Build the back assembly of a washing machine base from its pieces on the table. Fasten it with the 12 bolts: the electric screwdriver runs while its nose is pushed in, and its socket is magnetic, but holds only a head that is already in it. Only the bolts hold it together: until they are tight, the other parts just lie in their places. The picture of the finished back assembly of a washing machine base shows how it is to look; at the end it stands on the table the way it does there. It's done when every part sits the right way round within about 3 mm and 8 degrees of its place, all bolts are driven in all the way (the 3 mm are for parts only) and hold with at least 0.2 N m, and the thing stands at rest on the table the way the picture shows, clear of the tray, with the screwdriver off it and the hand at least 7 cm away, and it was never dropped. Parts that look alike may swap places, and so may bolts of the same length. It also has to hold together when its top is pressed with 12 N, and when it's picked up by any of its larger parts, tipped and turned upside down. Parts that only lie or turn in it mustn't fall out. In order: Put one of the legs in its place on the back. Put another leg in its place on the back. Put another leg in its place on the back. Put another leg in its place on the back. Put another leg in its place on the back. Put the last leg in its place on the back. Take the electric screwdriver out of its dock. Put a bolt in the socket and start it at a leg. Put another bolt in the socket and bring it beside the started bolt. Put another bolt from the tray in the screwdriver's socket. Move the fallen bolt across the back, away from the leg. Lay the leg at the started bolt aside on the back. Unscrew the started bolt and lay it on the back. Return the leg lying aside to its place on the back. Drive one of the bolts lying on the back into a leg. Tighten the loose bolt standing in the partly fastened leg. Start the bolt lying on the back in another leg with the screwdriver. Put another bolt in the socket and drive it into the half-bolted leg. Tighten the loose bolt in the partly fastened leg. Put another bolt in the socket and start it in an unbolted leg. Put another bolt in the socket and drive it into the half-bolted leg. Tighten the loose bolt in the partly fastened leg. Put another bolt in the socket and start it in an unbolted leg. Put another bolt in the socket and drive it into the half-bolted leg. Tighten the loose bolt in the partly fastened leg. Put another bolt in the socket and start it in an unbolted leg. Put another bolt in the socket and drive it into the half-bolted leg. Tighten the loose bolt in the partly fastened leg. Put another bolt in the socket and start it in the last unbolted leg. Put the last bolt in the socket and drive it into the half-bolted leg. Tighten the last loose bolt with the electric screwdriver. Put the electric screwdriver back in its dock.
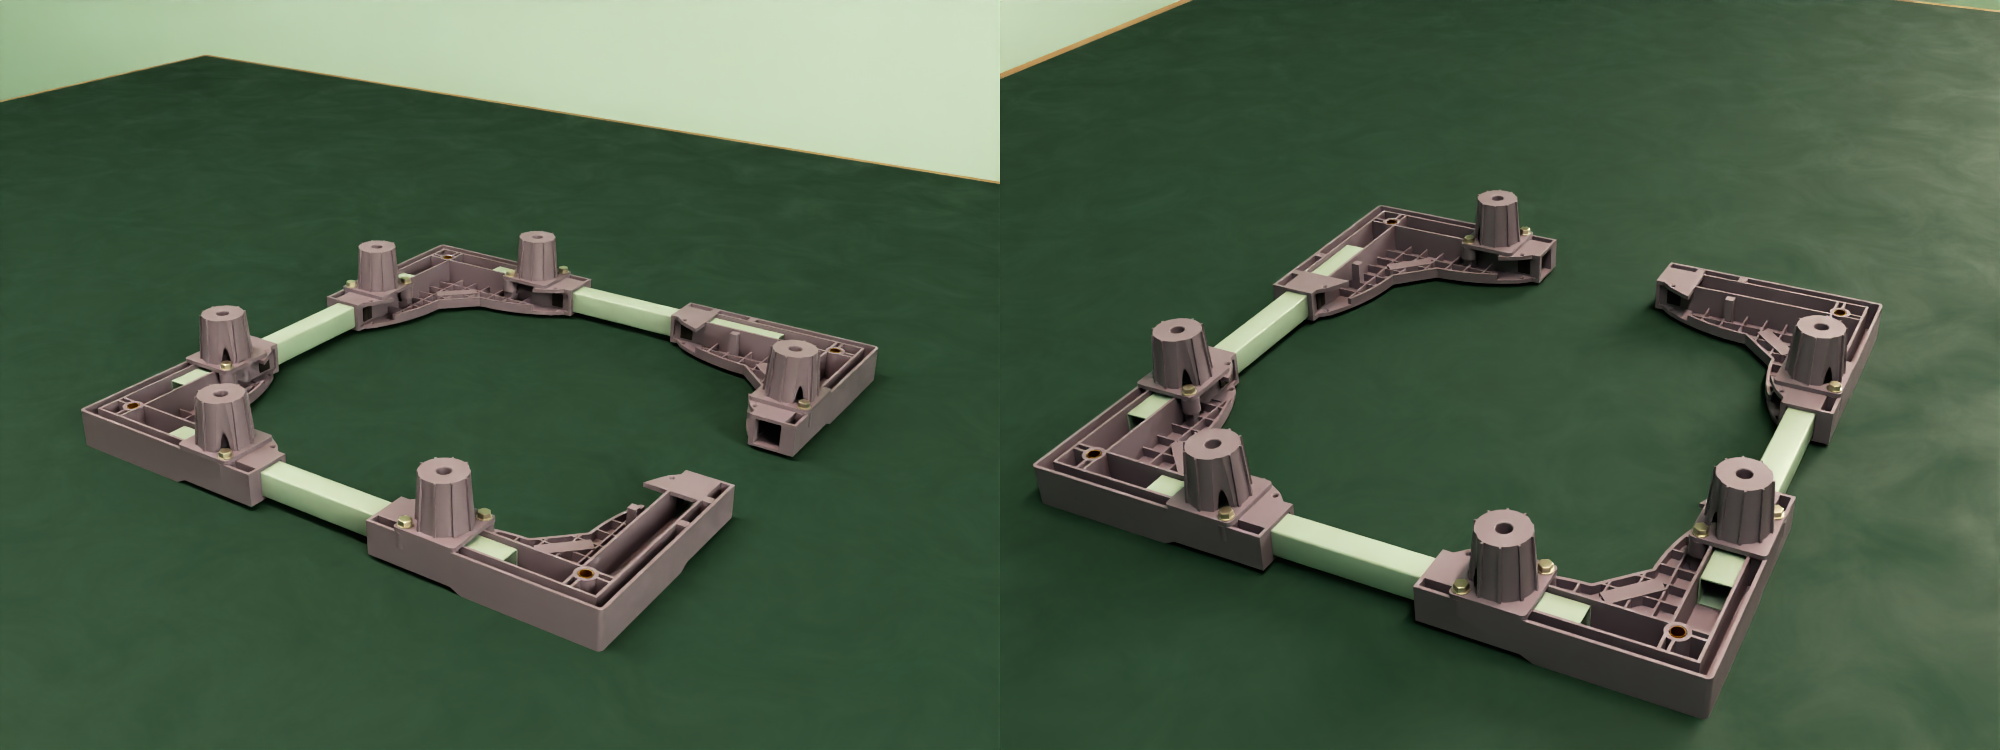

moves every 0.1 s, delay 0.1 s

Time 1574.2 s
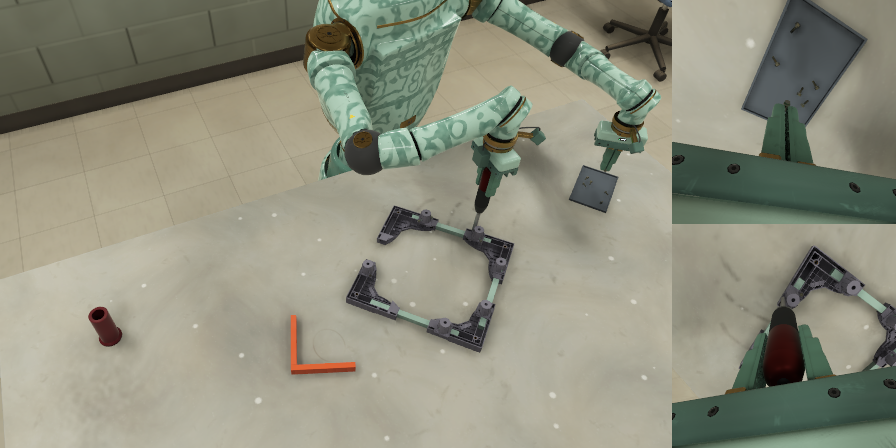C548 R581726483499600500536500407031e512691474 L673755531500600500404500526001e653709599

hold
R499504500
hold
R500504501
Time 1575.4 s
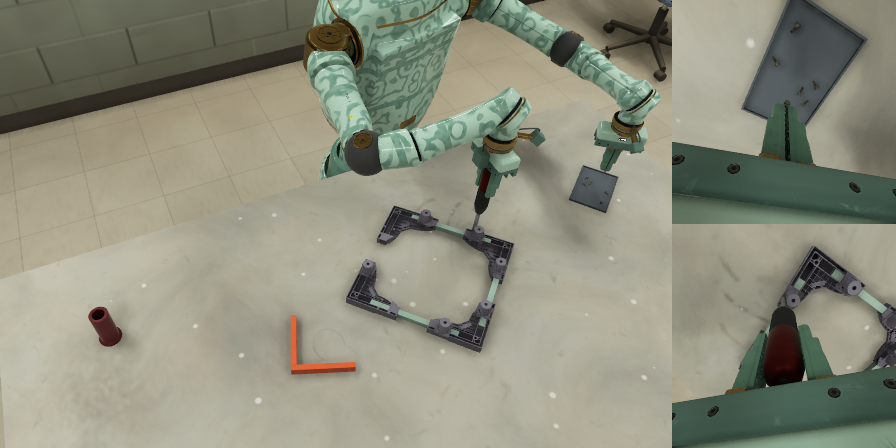C548 R581727483499600500536500407031e512692474 L673755531500600500404500526001e653709599

hold
R499503501
hold
hold
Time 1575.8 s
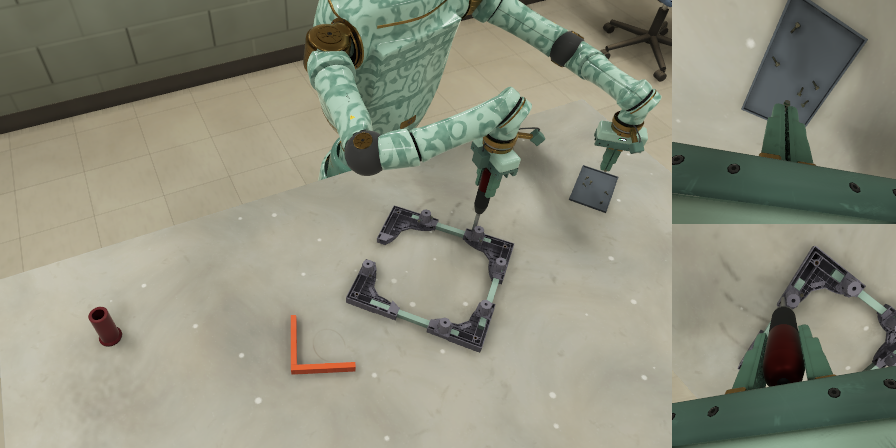C548 R581727483499600500536500407031e512692474 L673755531500600500404500526001e653709599

hold
hold
hold
hold
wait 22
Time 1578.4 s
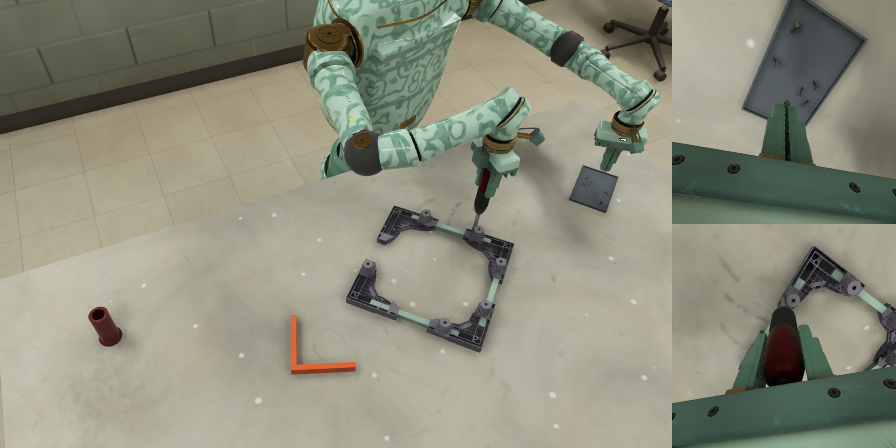C548 R581727483499600500536500407031e512692474 L673755531500600500404500526001e653709599

hold
hold
hold
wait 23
L499500500499498500500
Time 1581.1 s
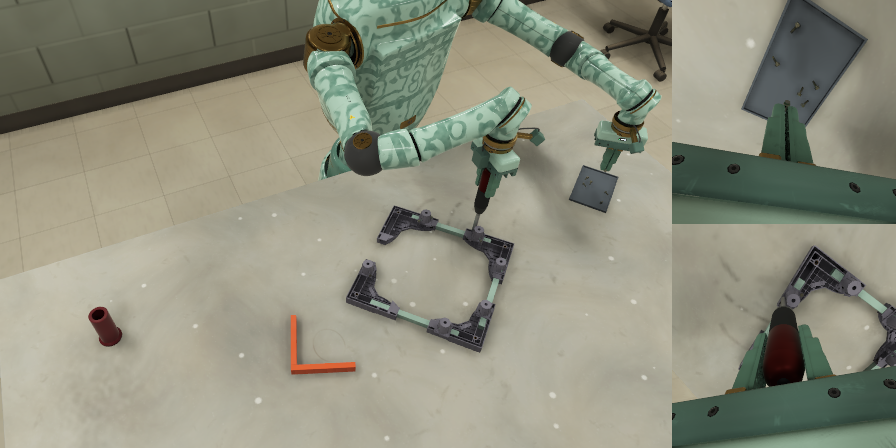C548 R581727483499600500536500407031e512692474 L673755531500600500404500526001e653709599

R500500500 L497500500499493500500
R499498501499500500500 L495499500499485502500
R498499506496500498500 L492497500498475504500
R496501511492500497500 L490495500497466505500
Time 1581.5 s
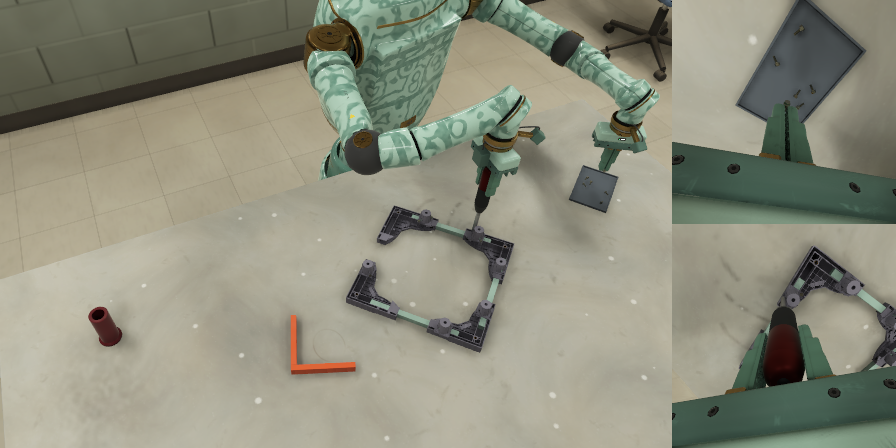C548 R580726483500600498536499407031e512691474 L672755531498600498401498510001e654710600

R495502514489500496500 L488496501497458506500
R494503516488500495500 L487497501497454508500
R493504516488500495500 L487497500498454509500
R494504516488500495500 L486496500499454510500
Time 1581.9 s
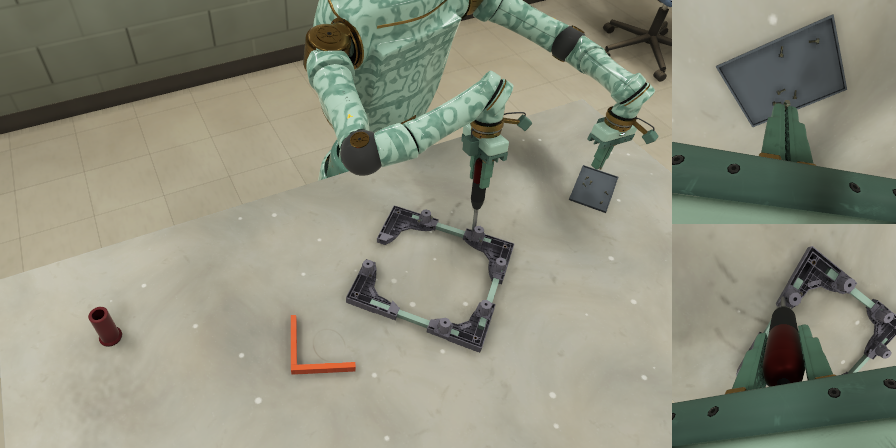C548 R578727489506598481535480409031e510691474 L666754530492599490415488449001e655709605

R494505515489500495500 L486496500501454511500
R494505514489500496500 L486496500501454512500
R495504511492500497500 L486496500502455513500
R497503508495500498500 L486496501503455514500
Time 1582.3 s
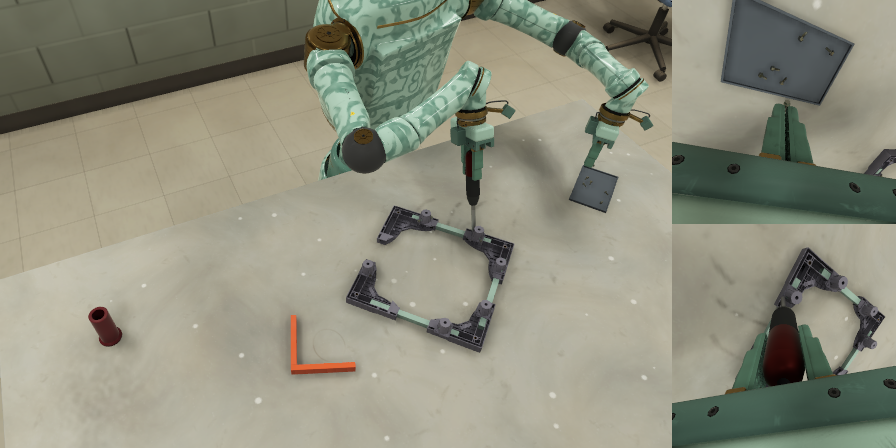C548 R576729496513592464533461414031e511690474 L660752530485597483471479407001e657708610

R498501505497500499500 L486495500503455515500
R499499503 L486495500504456516500
R499497503500500500500 L486496500505457517500
R499495502 L486496500506457518500
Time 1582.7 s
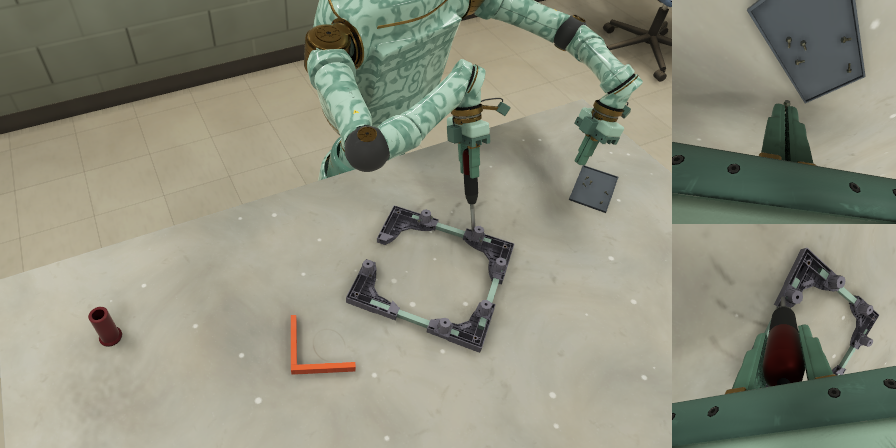C548 R575729498514591460532458415031e512689474 L654750529477594475541486410001e658707615

R500492501500500500500 L486496500507457518500
R500488500501500500500 L487496500508457519500
R501483497503500501500 L486495500508458521500
R502481496505500502500 L486495501509459521500
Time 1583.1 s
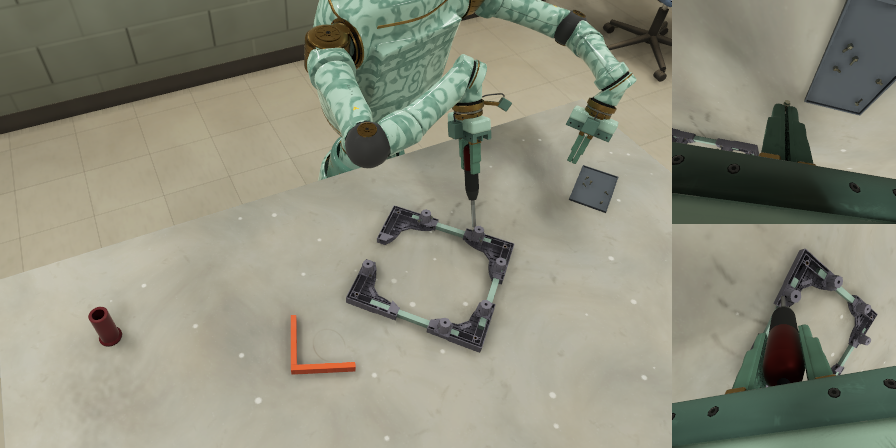C548 R575726498514591462533459415031e512686474 L649748529470590467588512454001e659705619

R502484497 L486496501510459522500
R502488500502501499500 L486496501510460523500
R505485503505503497500 L485495501511461524500
R509479504508506496500 L486494501512462524500
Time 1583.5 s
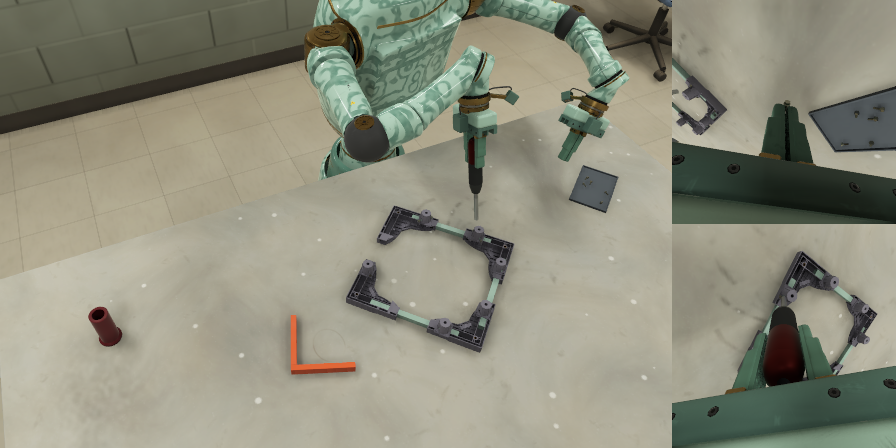C548 R576719497513594467532465412031e512681473 L643747529463584459587546516001e660704624

R515476506513508495500 L486495500512463525500
R520475507517510494500 L487495501513463526500
R522477508519512493500 L487495501514463527500
R523478508520513494500e509504503 L486495501515464528500
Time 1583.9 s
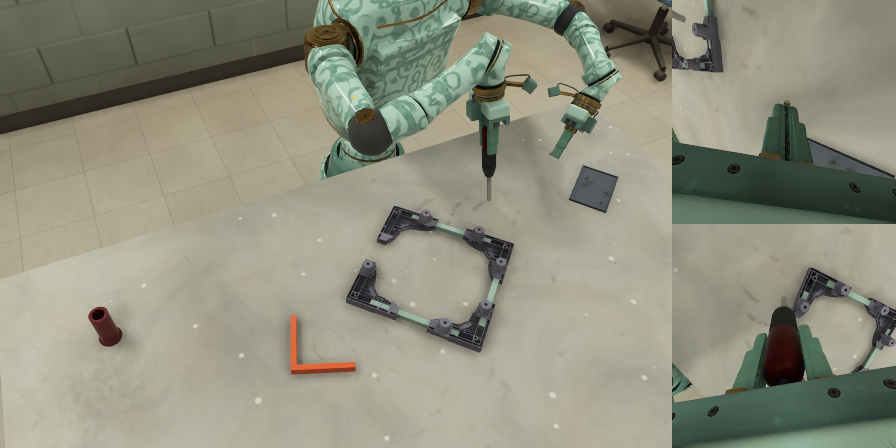C548 R584710499517598486517483403031e514678474 L637745530458577452542563565001e660703628

R524480508521513495500 L485495501515465529500
R524482508521512496500 L486495501516466529500
R524485508520512497500 L486495502516468530500
R522488508519511498500 L486494501516469530500
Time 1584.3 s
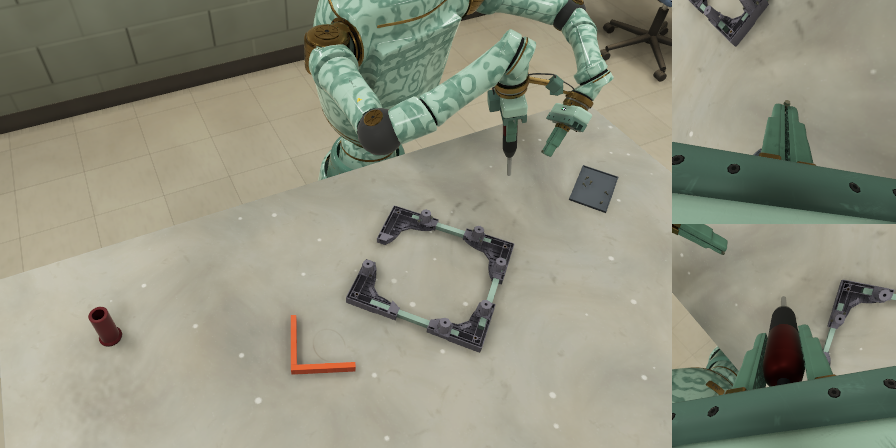C548 R594701503523596514498515401031e518679475 L631743530452569446475548584001e660701631

R518495509515509499500 L485496500516471529500
R514503509511506500500 L485497497515475526500
R510508507506503500500 L484501493511482519500
R506510506503502499500 L484504488507489513500
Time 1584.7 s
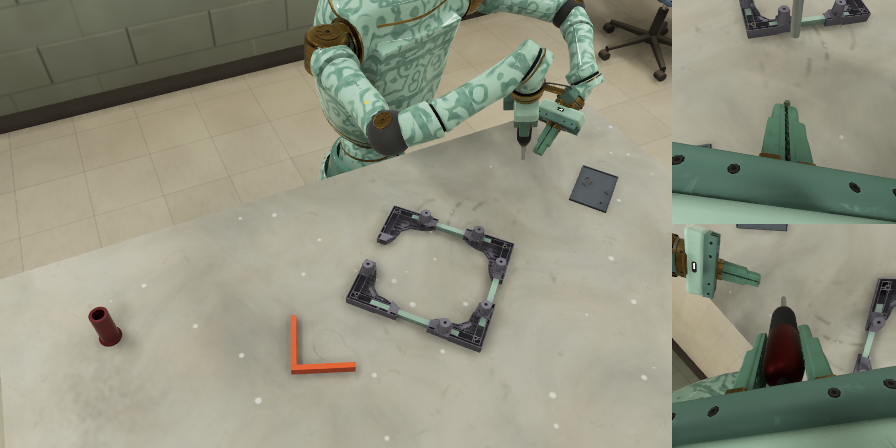C548 R602701506526591531487535407031e523681477 L624742530449562441430509570001e660701634

R503508504 L484506485503495506500
R501505502500500500500 L486506485501498502500
L490505489
L494504494
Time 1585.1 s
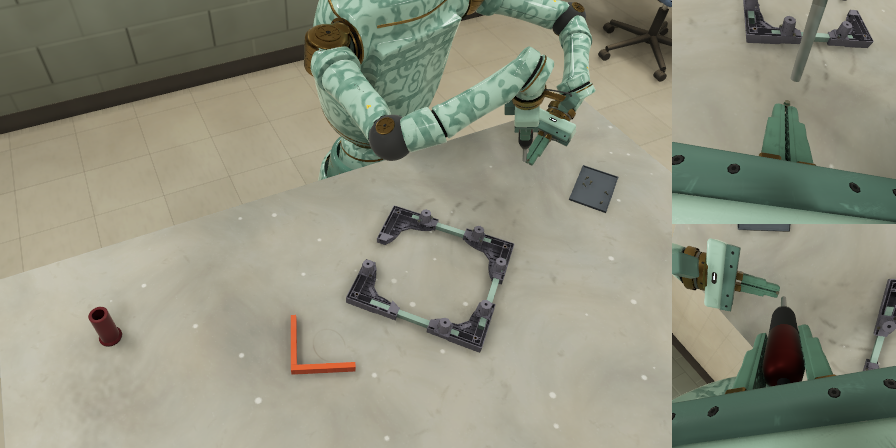C548 R603705507527591532486536408031e525685478 L618745523447560440424499565001e660704627

hold
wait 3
R499499501
hold
hold
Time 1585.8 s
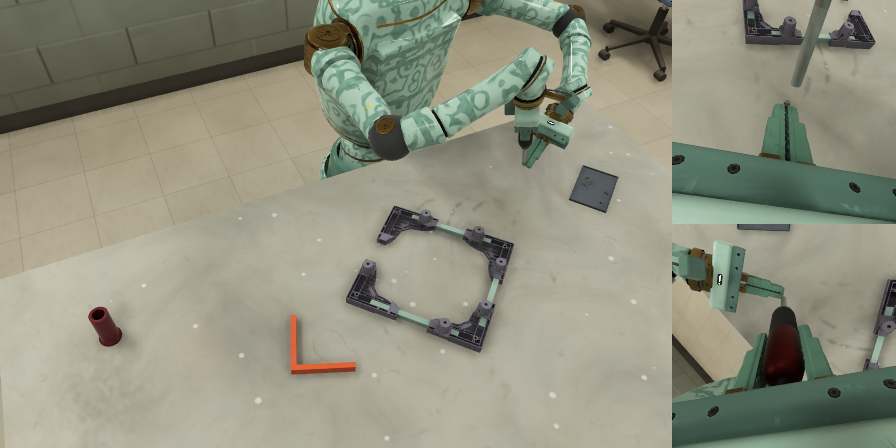C548 R603705508527591532486536408031e525685478 L617746522448560440424499565001e660704626

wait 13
R501499501
R503501502
R503502503
R503503503
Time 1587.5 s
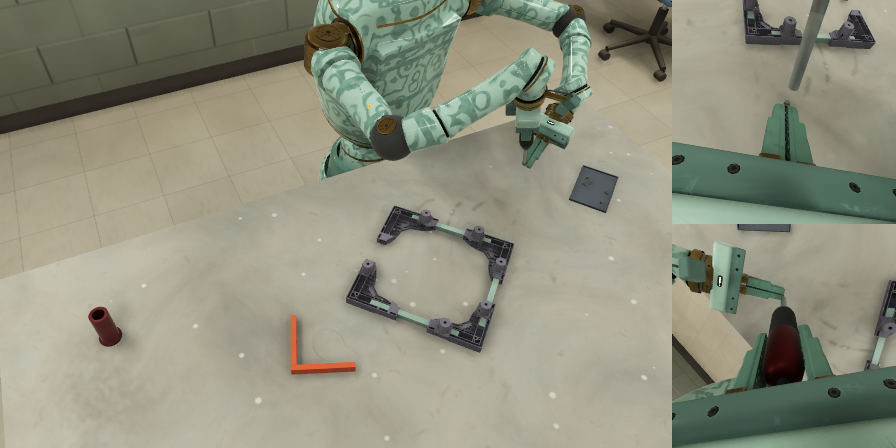C548 R604705508527591532486536408031e525685479 L617746522448560440424500565001e660704626

R502503502
R501502501
R500502502
R500501502
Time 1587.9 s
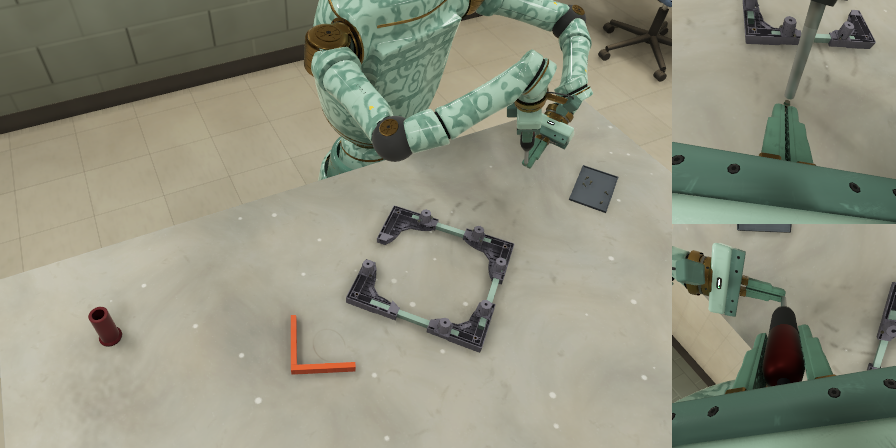C548 R605707509527591532486536408031e526686479 L617746522448560440424500565001e660704626

R500501502
hold
R500500502
R500499502
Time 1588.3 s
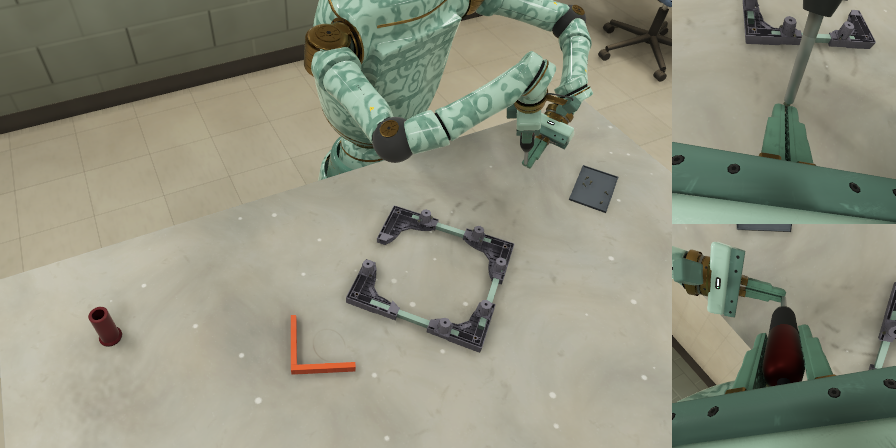C548 R606708509527591532486536408031e526687479 L617746522448560440424500565001e660704626

R499499501
R498499500501501500500 L500498500
R499499499502504501500
R500499499503508503500
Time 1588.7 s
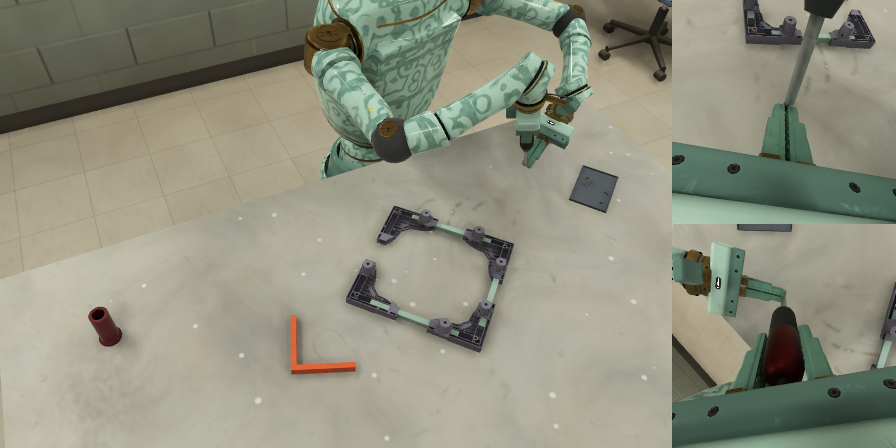C548 R605708509527591532485537408031e526688479 L617746522448560440424499565001e660704626

R501499500505516506500
R501499502506522508500
R500499502507525509500
R499499502508527509500
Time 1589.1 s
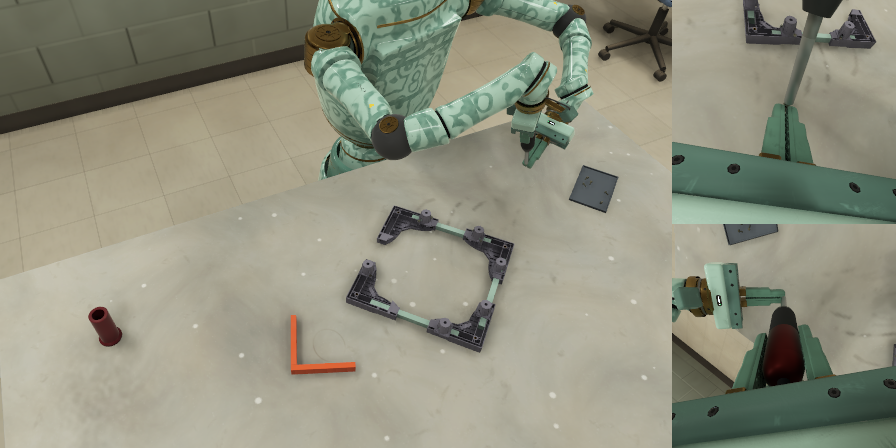C548 R606708509527591532458541419031e526685479 L617746522448560440424499565001e660704626

R499500501508527509500
R499500501508526509500
R500500500508526509500
R500500500508527509500
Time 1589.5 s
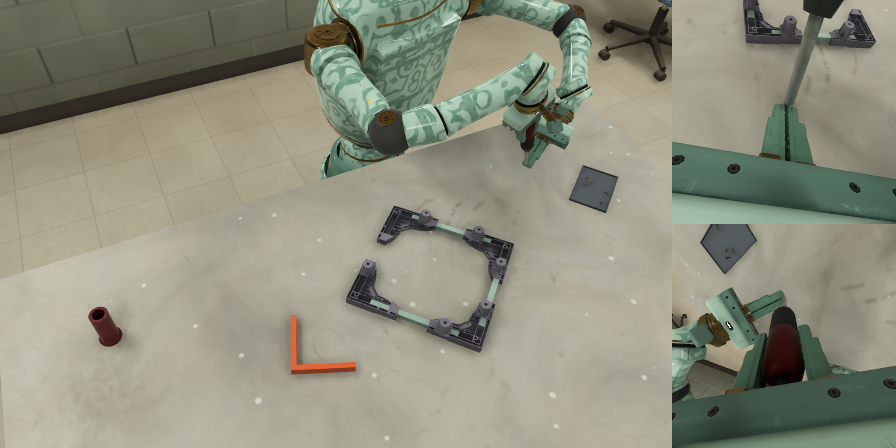C548 R606708510528590533425542449031e524681478 L617746522448561440424499565001e660704626

R500500500508527510500
R500500501508527510500
R500499501508526509500
R499499502508526509500
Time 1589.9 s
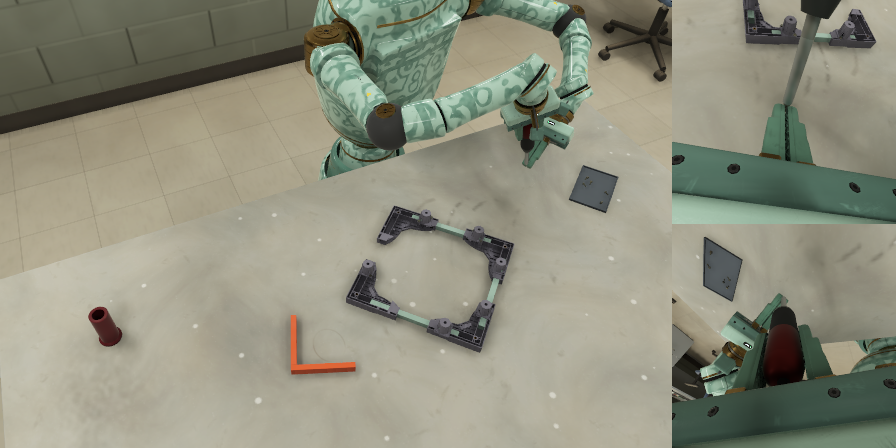C548 R606708509528590532406533489031e523677477 L617746522448561440424500565001e660704625

R500499501509527509500
R500499501509527509500
R500499501508524509500
R500499501507521508500
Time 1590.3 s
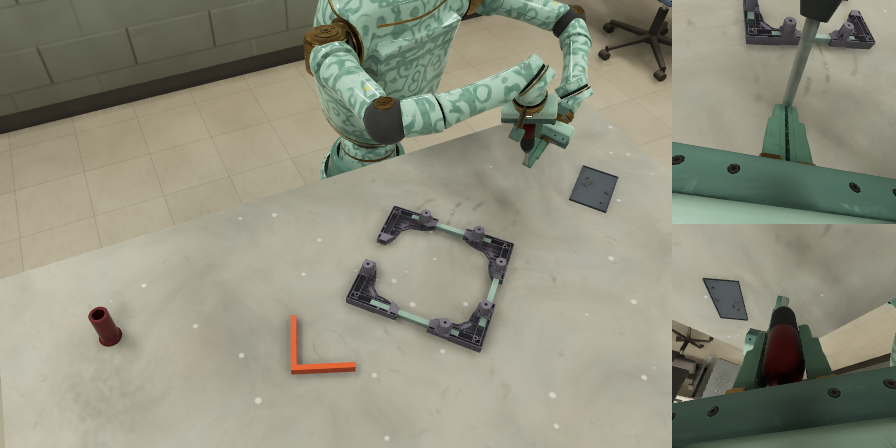C548 R606709510528590532407518531031e522673477 L617746522448560440424500565001e660704626

R500499501506517506500
R500499501504511504500
R500499502502505502500
hold
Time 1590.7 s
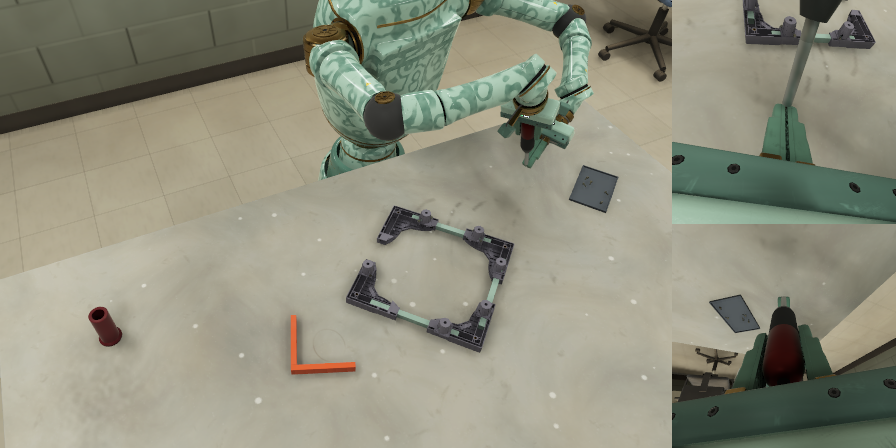C548 R607709510528591532415508552031e521671477 L617746522448560440424499565001e660704626

R499499501
L499499500
hold
hold
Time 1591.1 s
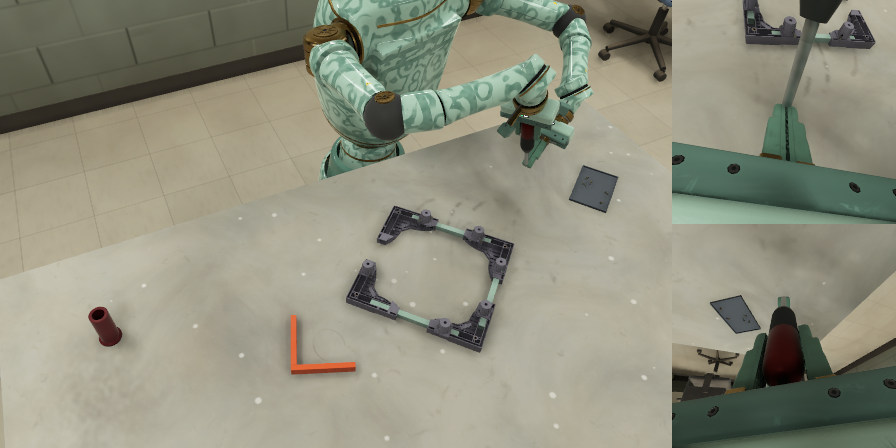C548 R606709510528591532415508553031e521671477 L617746522448560440424500565001e660704626

hold
hold
hold
hold
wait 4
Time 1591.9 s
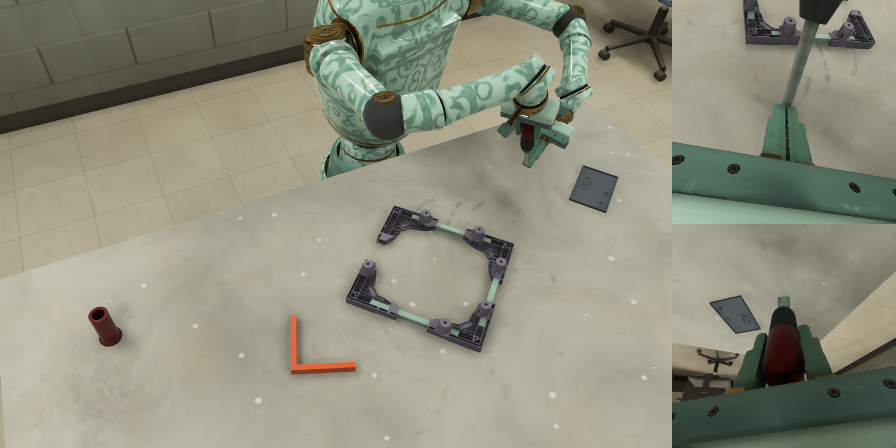C548 R607709510528591532415508552031e521671477 L617746522448560440424500565001e660704626

hold
hold
hold
hold
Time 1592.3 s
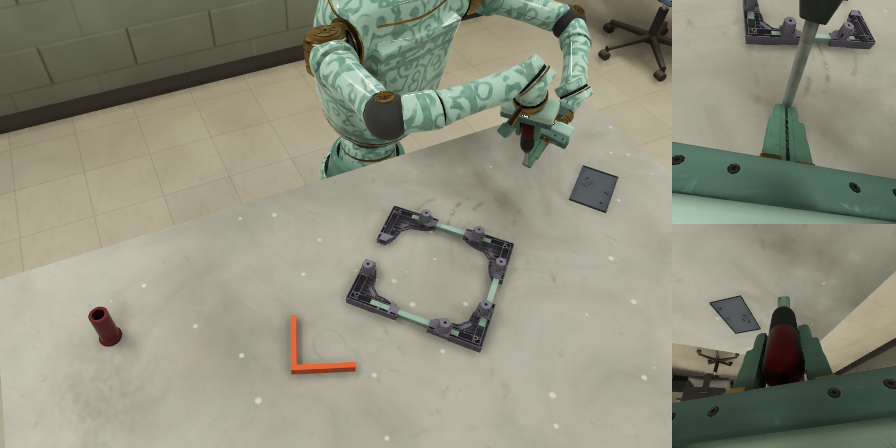C548 R607709510528591532415508552031e521671477 L617746522448560440424500565001e660704626

hold
hold
hold
hold
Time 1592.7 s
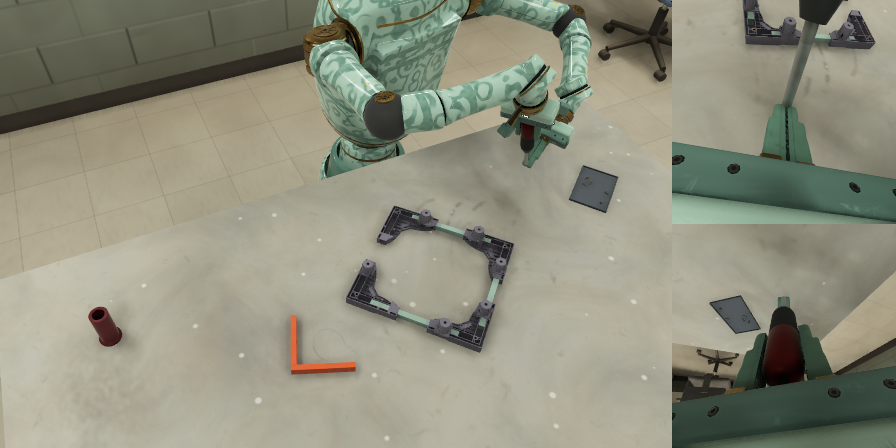C548 R607709510528591532415508552031e521671477 L617746522448560440424500565001e660704626

hold
hold
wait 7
L499500500500500499540
L499500500500500499540
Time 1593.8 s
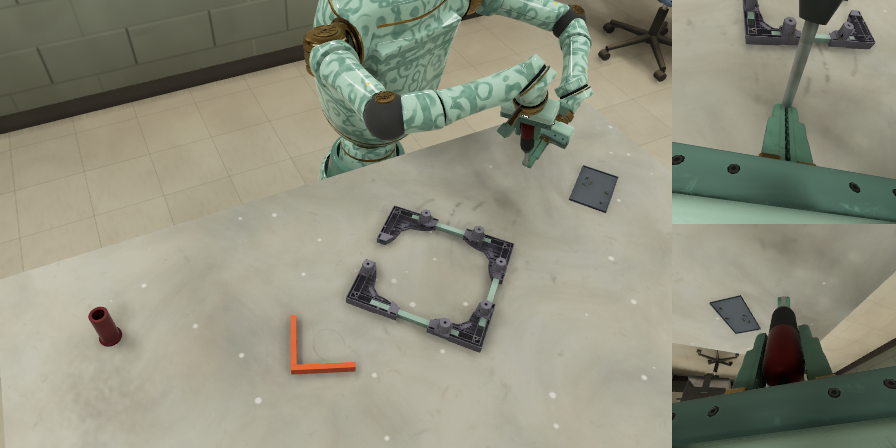C548 R607709510528591532415508552031e521671477 L617746522448560440424500565003e660704626

L499499501500500500529
L500499501
hold
hold
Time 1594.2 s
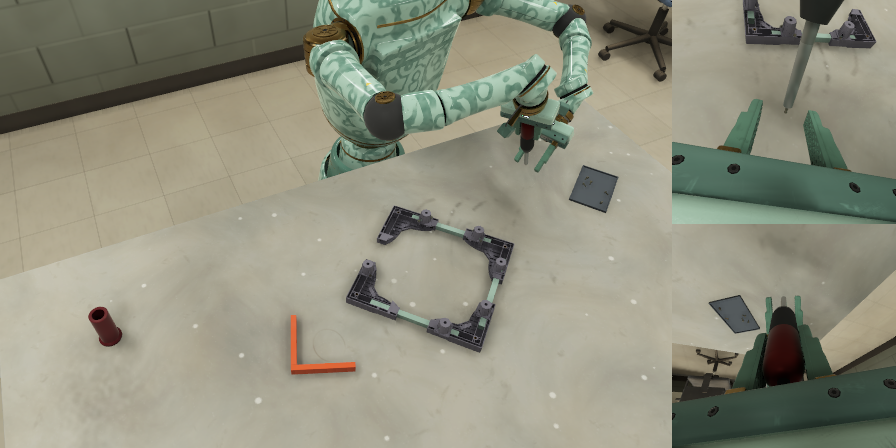C548 R607709510528590532415507552031e521671477 L617746522448560440424500565046e660704626

hold
R498495500 L502497503
R497492498 L505495506
R496489492500502501500 L508491509500501499500
R494489486499504502500 L511490511499502497500
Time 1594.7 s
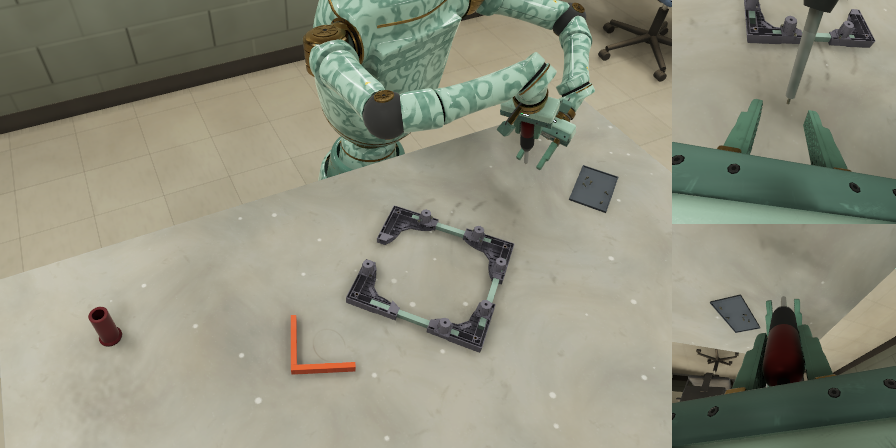C548 R606707509528591532415507553031e521670477 L619744524448561440424500565046e660704627

R493491478498506504500 L517493510499506492500
R492493472498508506500 L522497508498511486500
R491498467497510507500 L527503502497516480500
R491502464496511508500 L529508498497520476500
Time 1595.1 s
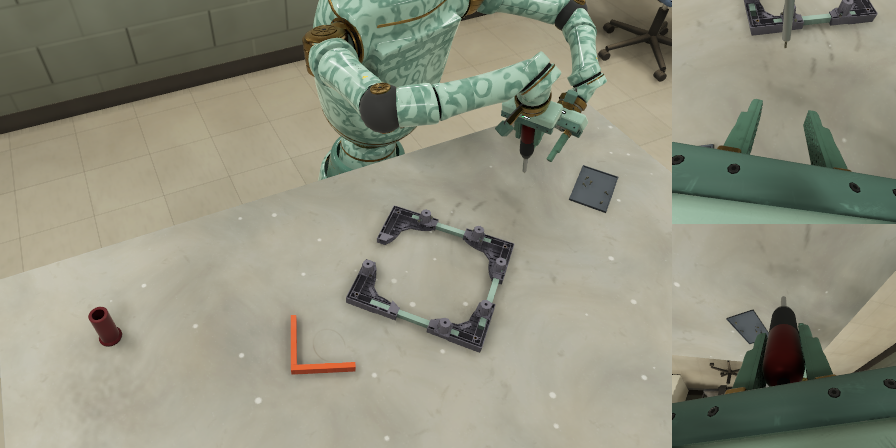C548 R603704498524593527421502561031e519666477 L627742527451567444434513574046e661700630

R492503462496512508500 L529512497498523474500
R492502462496513508500e502491503 L531513496498525474500
R492503463496512508500 L531513496499526475500
R491504463495512507500 L530512496501527476500
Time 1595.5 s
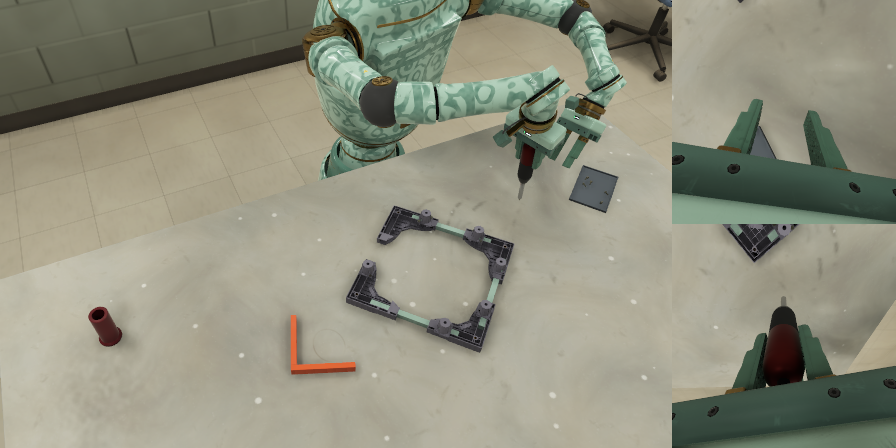C548 R599706481516597518434497575031e519663478 L641747526462582457474535590046e661699622

R491505463495513507500 L531513495502529477500
R492505463495513507500 L531513495503530478500
R493505464494512506500 L530513496504530480500
R492505467494512506500 L530512497505531482500
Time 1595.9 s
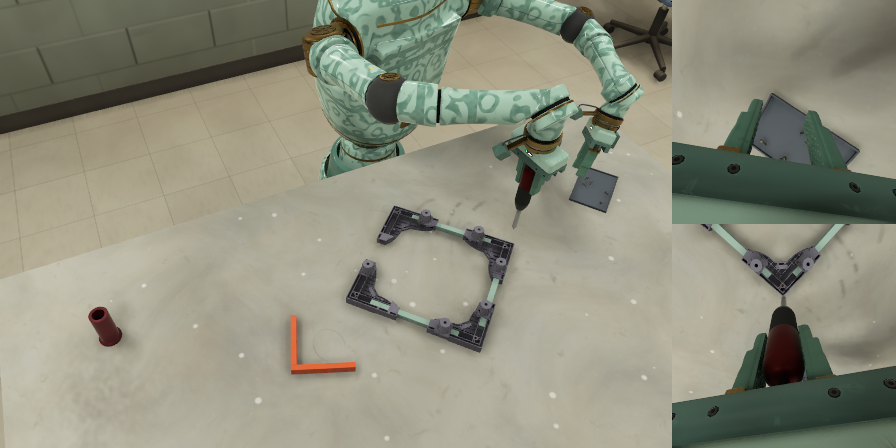C548 R596708465507599508449496586031e522662479 L655753523476594474527532591046e660698611

R492507471495511505500 L530510497506531483500
R494510476496508503500 L530509497507531484500
R497512484497505502500 L528509497507529486500
R498512492498503501500 L524508498507524489500
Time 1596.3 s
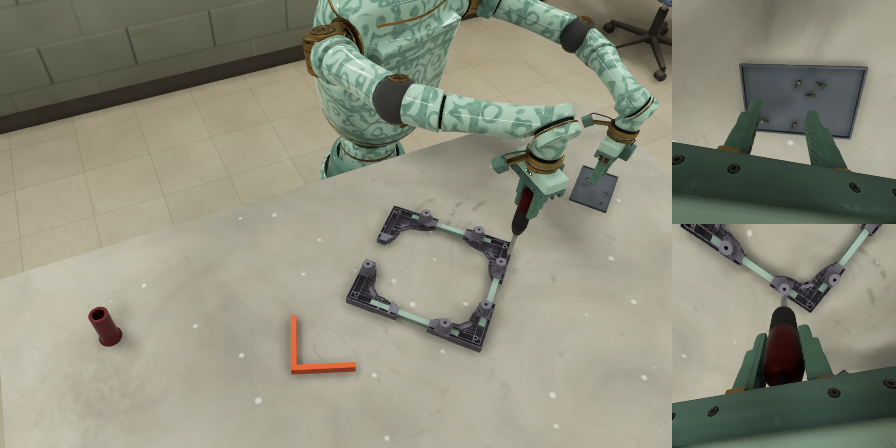C548 R593713453502600501462500593031e526663481 L668758522490599492571513569046e656698598

R499510498 L517506499505517492500
R499506500 L510503499503511495500
hold
hold
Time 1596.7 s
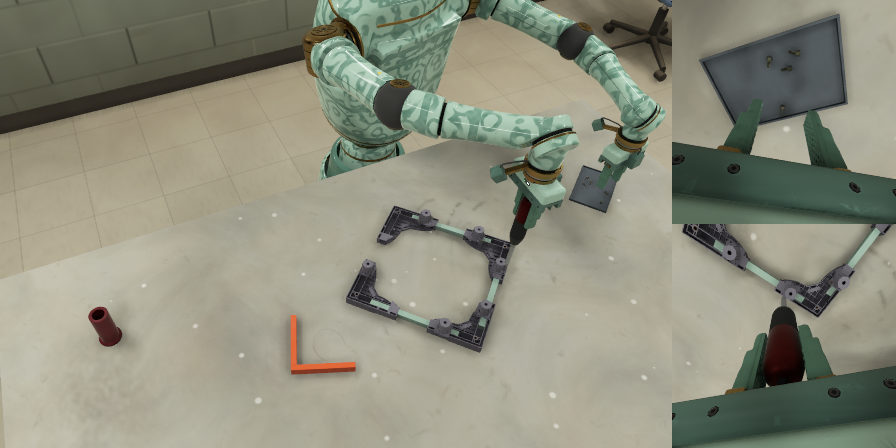C548 R593717451501600500464500593031e526666480 L675760521499600500586501551046e653698590

L500500500500500499500
hold
hold
hold
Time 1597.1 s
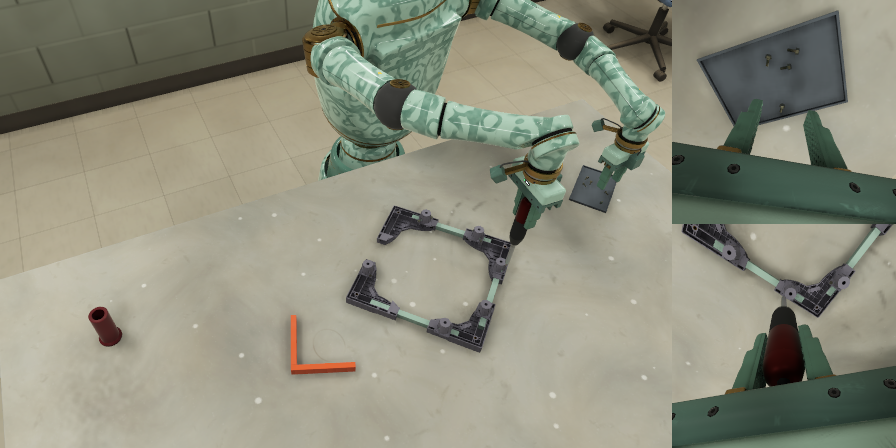C548 R593717451501600500464500593031e526666480 L675760521500600500586501551046e653698590

hold
hold
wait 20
R500499501
R499501500
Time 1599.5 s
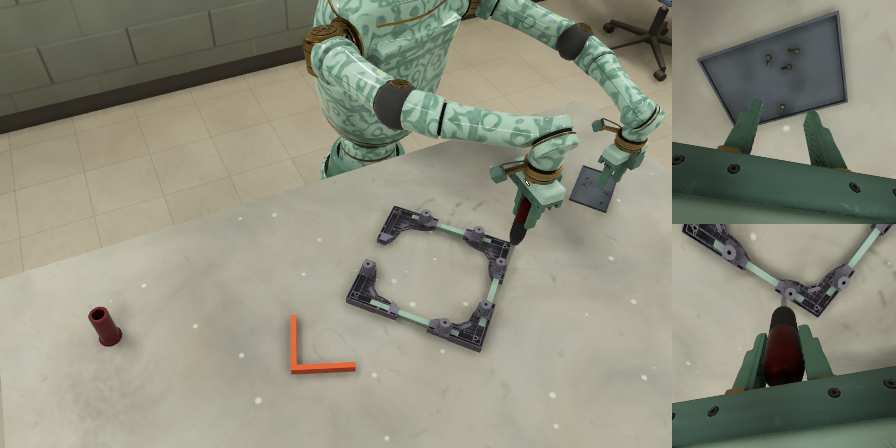C548 R593717451501600500464500593031e526666480 L675760521499600500586501551046e653698590

R499502499
R499503498
R499503498
R499503499
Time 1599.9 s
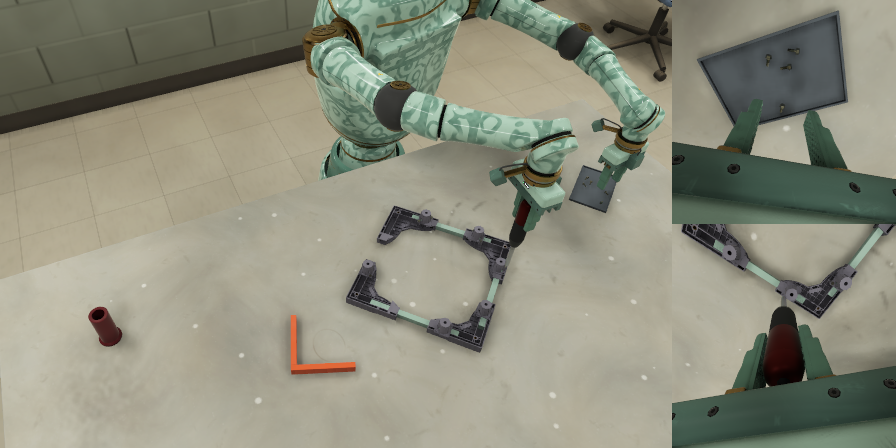C548 R593719451501600500464500593031e526667480 L675760521499600500586501551046e653698590

R500503501
R500504501
R500504501
R499503501
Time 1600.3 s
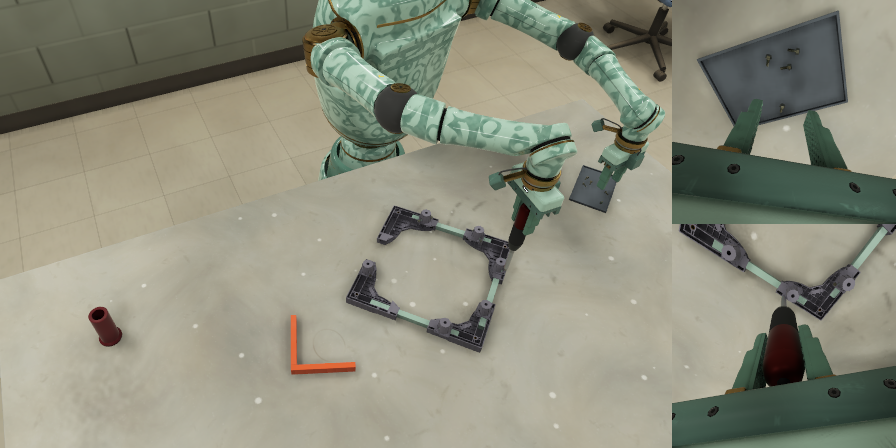C548 R593721450501600500464500593031e526668480 L675760521499600500586501551046e653698590

R499503502
R499503501
R500503501500500501500e501498501
R500503501 Le501498500
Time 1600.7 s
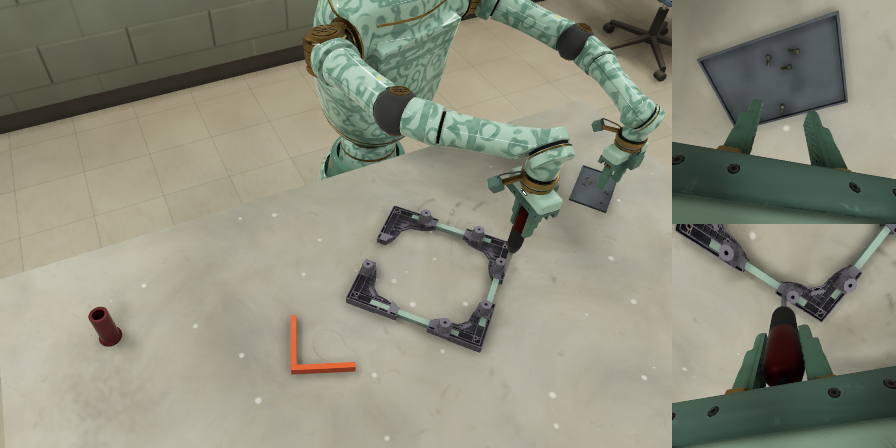C548 R593723450501600500464500593031e526670480 L675760521499600500586501551046e653698590

R500503501
R499503501
R499504501
R500498500
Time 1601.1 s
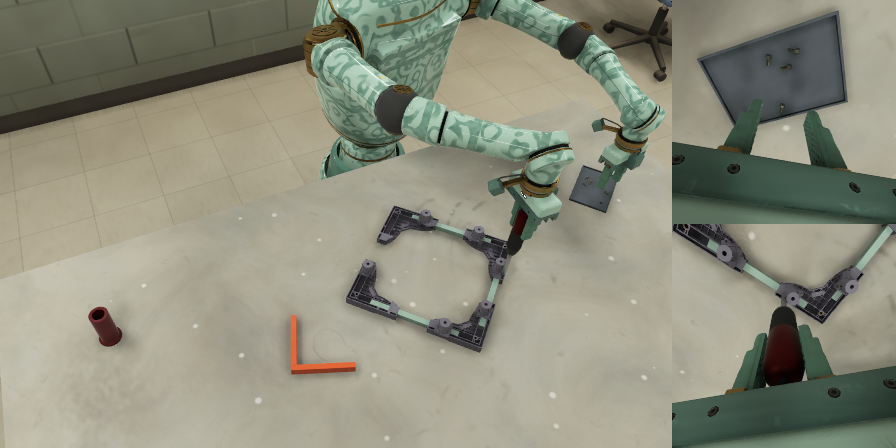C548 R593725451501600500464500593031e527669480 L675760521499600500586501551046e653698590

hold
hold
R499499501
hold
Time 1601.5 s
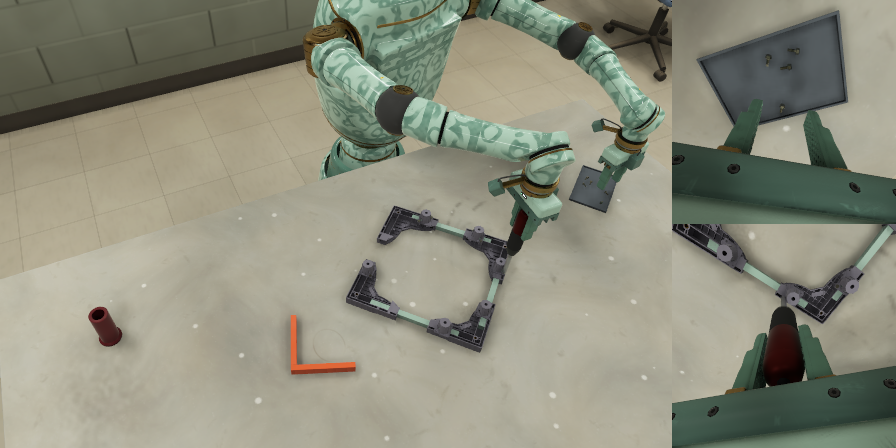C548 R593725451500600500464500593031e527669480 L675760521499600500586501551046e653698590

hold
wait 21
R500498502
hold
R499499501
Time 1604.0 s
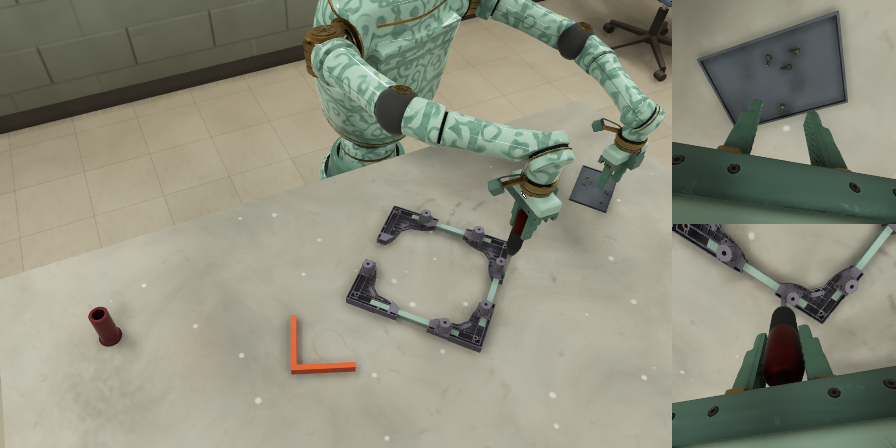C548 R593725451500600500464500593031e527669480 L675760521499600500586501551046e653698590

R499499500
R499499499
hold
R501499500
